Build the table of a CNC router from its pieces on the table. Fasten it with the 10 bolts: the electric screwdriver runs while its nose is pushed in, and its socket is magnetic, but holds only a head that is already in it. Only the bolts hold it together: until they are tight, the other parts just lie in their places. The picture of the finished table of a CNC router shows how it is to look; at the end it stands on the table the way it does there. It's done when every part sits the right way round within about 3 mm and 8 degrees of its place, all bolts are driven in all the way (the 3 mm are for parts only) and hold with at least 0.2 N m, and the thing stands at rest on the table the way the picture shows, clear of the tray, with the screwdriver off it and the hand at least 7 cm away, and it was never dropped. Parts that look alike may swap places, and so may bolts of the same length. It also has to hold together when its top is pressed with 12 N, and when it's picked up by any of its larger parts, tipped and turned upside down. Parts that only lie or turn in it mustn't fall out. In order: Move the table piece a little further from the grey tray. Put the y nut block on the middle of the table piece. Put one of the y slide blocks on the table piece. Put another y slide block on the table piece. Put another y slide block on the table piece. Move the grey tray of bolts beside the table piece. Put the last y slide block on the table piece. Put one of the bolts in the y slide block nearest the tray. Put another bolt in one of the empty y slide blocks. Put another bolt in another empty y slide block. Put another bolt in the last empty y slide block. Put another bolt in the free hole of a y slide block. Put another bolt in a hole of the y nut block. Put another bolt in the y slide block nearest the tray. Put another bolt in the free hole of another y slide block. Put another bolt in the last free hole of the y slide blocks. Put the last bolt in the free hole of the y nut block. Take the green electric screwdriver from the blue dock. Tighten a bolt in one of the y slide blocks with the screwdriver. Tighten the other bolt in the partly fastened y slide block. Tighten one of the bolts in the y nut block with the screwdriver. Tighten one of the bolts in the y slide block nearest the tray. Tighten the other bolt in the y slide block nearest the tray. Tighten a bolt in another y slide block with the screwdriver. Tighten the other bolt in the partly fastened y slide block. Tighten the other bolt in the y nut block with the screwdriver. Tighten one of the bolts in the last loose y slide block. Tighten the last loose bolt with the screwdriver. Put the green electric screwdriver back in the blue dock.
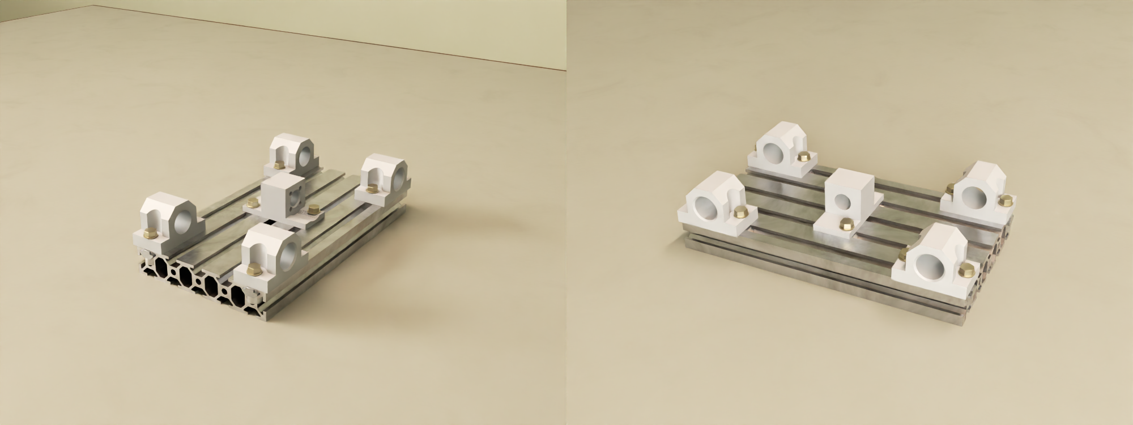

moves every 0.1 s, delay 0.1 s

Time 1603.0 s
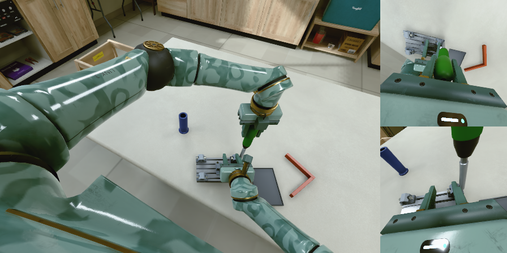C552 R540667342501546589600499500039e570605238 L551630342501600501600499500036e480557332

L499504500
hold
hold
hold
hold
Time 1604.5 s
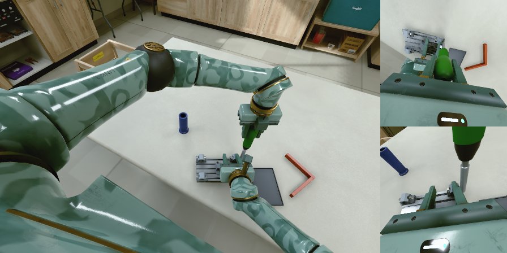C552 R540667342501546589600499500039e570605238 L551630342501600499600499500035e481557332

hold
hold
hold
hold
hold
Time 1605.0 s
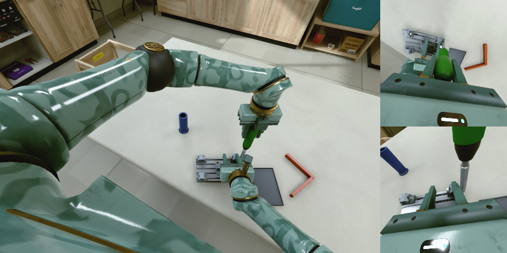C552 R540667342501546589600499500039e570605238 L551630342501600499600499500035e481557332

hold
hold
hold
hold
hold
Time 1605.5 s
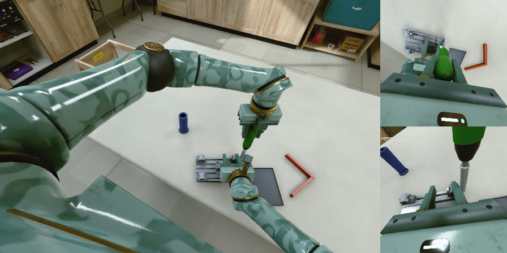C552 R540667342501546589600499500039e570605238 L551630342501600499600499500035e481557332

hold
hold
hold
hold
hold
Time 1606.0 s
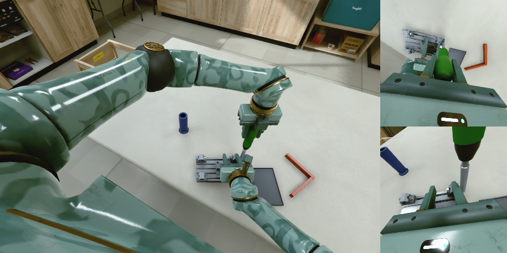C552 R540667342501546589600499500039e570605238 L551630342501600499600499500035e481557332

hold
hold
hold
hold
hold
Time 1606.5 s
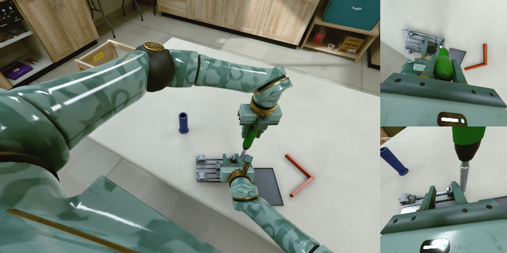C552 R540667342501546589600499500039e570605238 L551630342501600499600499500035e481557332

hold
hold
hold
hold
hold
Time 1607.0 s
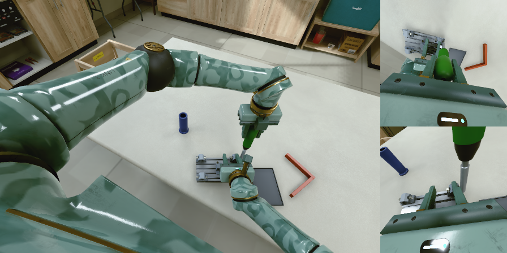C552 R540667342501546589600499500039e570605238 L551630342501600499600499500035e481557332

hold
hold
hold
hold
hold
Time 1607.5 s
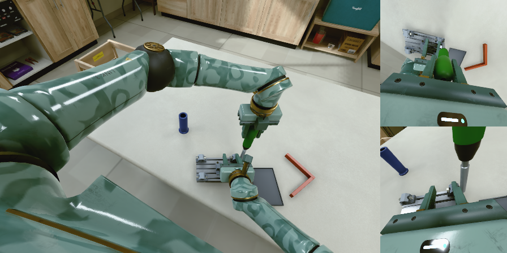C552 R540667342501546589600499500039e570605238 L551630342501600499600499500035e481557332

hold
hold
hold
hold
hold
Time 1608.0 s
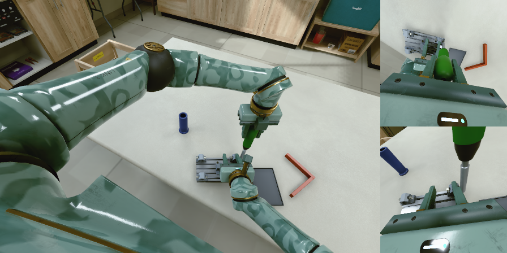C552 R540667342501546589600499500039e570605238 L551630342501600499600499500035e481557332

hold
hold
hold
hold
hold
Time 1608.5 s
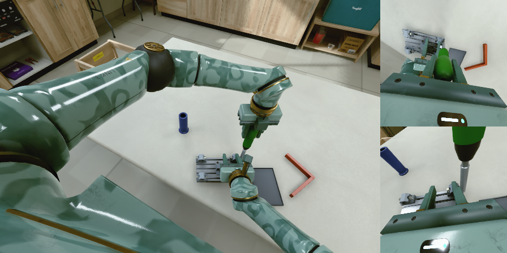C552 R540667342501546589600499500039e570605238 L551630342501600499600499500035e481557332

hold
hold
hold
hold
hold
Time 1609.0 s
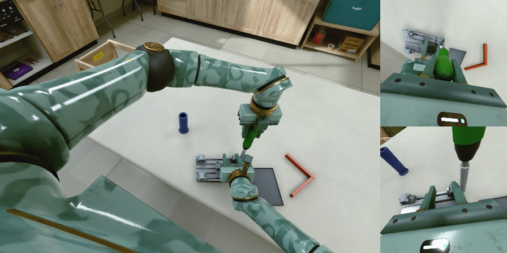C552 R540667342501546589600499500039e570605238 L551630342501600499600499500035e481557332

hold
hold
hold
hold
hold
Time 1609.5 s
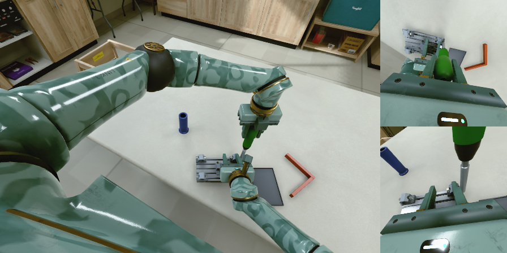C552 R540667342501546589600499500039e570605238 L551630342501600499600499500035e481557332

hold
hold
hold
hold
hold
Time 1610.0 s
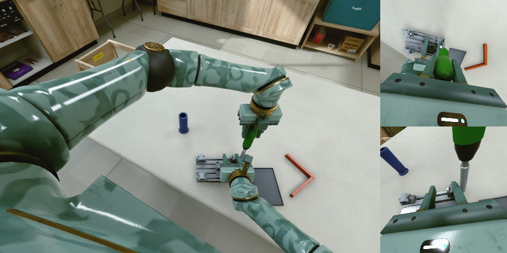C552 R540667342501546589600499500039e570605238 L551630342501600499600499500035e481557332

hold
hold
hold
hold
hold
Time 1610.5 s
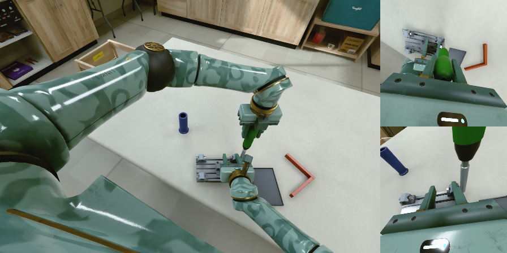C552 R540667342501546589600499500039e570605238 L551630342501600499600499500035e481557332

hold
hold
hold
hold
hold
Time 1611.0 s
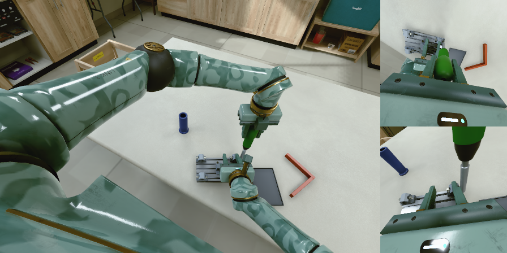C552 R540667342501546589600499500039e570605238 L551630342501600499600499500035e481557332

hold
hold
hold
hold
hold
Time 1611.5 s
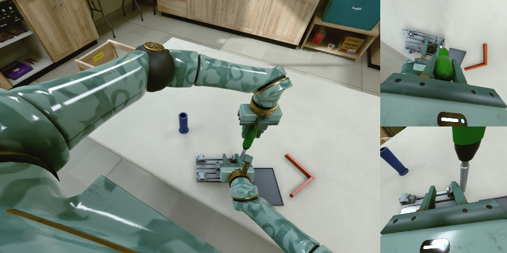C552 R540667342501546589600499500039e570605238 L551630342501600499600499500035e481557332

hold
hold
hold
hold
hold
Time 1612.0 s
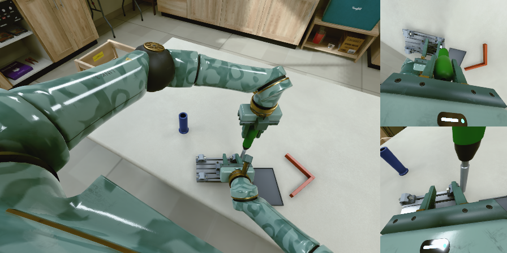C552 R540667342501546589600499500039e570605238 L551630342501600499600499500035e481557332

hold
hold
hold
hold
hold
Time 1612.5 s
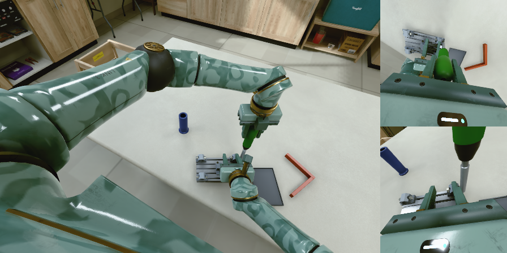C552 R540667342501546589600499500039e570605238 L551630342501600499600499500035e481557332

hold
hold
hold
hold
hold
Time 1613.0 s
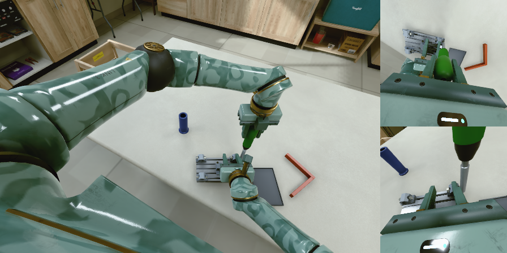C552 R540667342501546589600499500039e570605238 L551630342501600499600499500035e481557332

hold
hold
hold
hold
hold
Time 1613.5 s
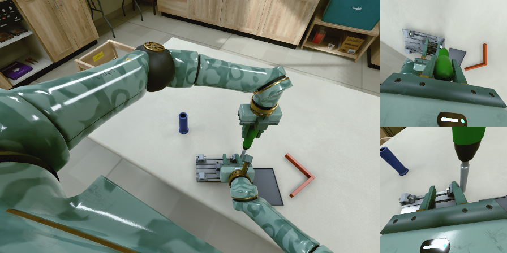C552 R540667342501546589600499500039e570605238 L551630342501600499600499500035e481557332

hold
hold
hold
hold
hold
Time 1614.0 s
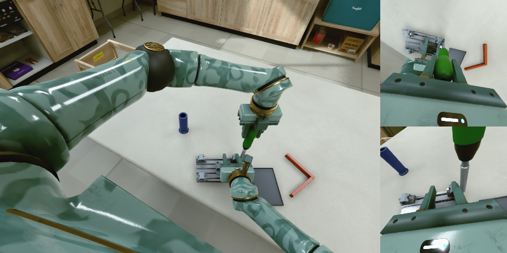C552 R540667342501546589600499500039e570605238 L551630342501600499600499500035e481557332

hold
hold
hold
hold
hold
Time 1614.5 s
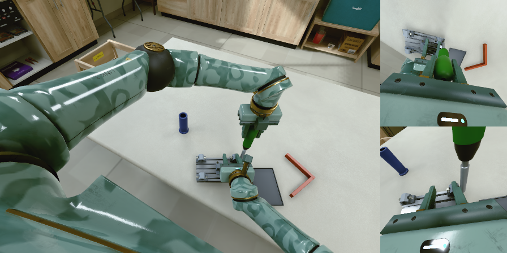C552 R540667342501546589600499500039e570605238 L551630342501600499600499500035e481557332

hold
hold
hold
hold
hold
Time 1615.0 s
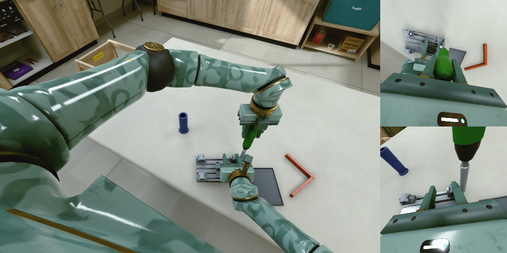C552 R540667342501546589600499500039e570605238 L551630342501600499600499500035e481557332

hold
hold
hold
hold
hold
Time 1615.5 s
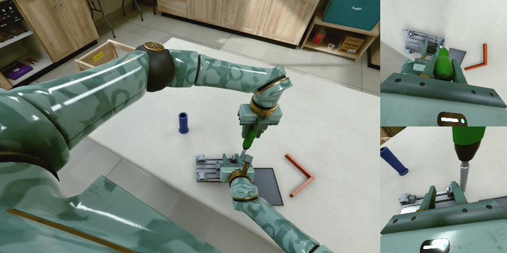C552 R540667342501546589600499500039e570605238 L551630342501600499600499500035e481557332

hold
hold
hold
hold
hold
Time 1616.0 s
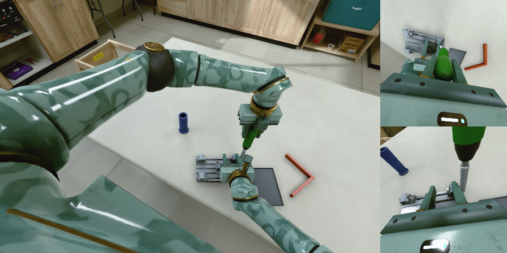C552 R540667342501546589600499500039e570605238 L551630342501600499600499500035e481557332

hold
hold
hold
hold
hold
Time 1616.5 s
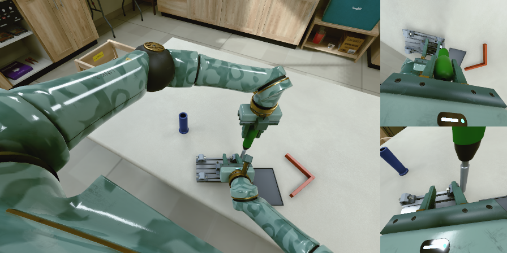C552 R540667342501546589600499500039e570605238 L551630342501600499600499500035e481557332

hold
hold
hold
hold
L499500502
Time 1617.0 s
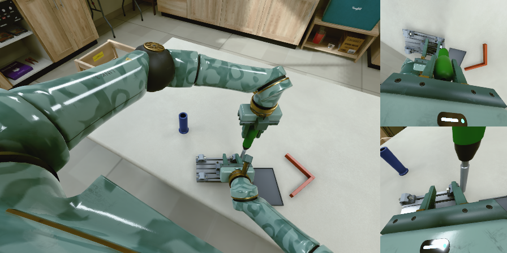C552 R540667342501546589600499500039e570605238 L551630342501600499600499500035e481557332

L499496502
L499491501
L502487501
L506486501
L509490501500500501500
